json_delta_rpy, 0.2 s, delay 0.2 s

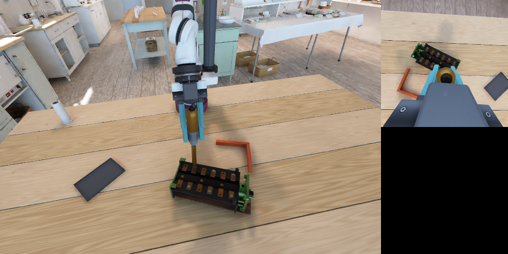R 448 -68 223, 45 -2 -89, -5 -100 0, 30. Camera 762 -117 539, -74 10 -66, 17 98 -4

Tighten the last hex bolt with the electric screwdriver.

{"arm": {"position": {"x": 0.3, "y": -0.2, "z": -4.2}, "grip": 0.00}}
